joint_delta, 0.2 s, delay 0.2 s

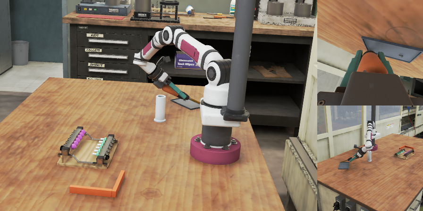R joints 56 71 57 -74 96 -98, 120 -480 56, -74 -15 -66, 41 -87 -26, 32. Camera 150 1472 652, 3 -95 -31, -100 -5 5

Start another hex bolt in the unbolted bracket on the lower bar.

R491432648493351935468
